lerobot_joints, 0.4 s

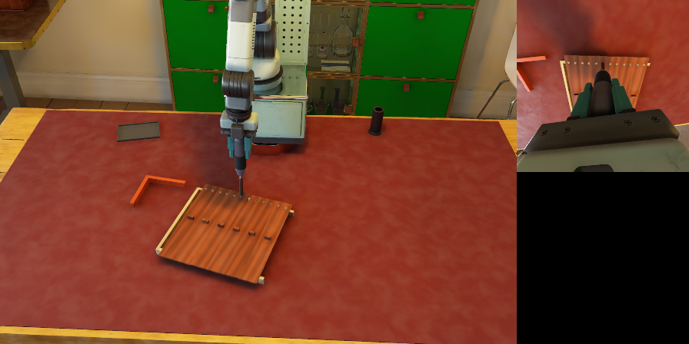R joints 2 22 -4 135 3 23 -3, 331 -62 198, 1 -1 -100, 8 100 0, 34. Camera 1525 58 1129, -77 -4 -64, -5 100 -1
{"j1.pos": 2.0, "j2.pos": 22.0, "j3.pos": -3.7, "j4.pos": 135.2, "j5.pos": 2.6, "j6.pos": 23.0, "j7.pos": -3.1, "grip.pos": 36}

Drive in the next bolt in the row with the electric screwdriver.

{"j1.pos": 2.0, "j2.pos": 21.8, "j3.pos": -3.7, "j4.pos": 135.2, "j5.pos": 2.6, "j6.pos": 23.1, "j7.pos": -3.2, "grip.pos": 1}
